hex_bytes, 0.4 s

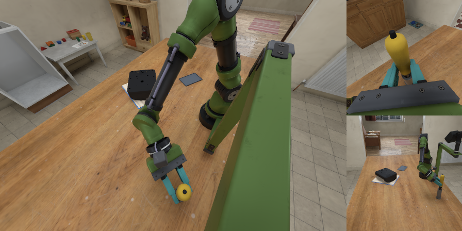R 22 380 17, 44 54 -72, -86 0 -52, 33. Camera 537, 0 81 59, 100 0 0

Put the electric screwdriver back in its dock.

755806865800800800FEB
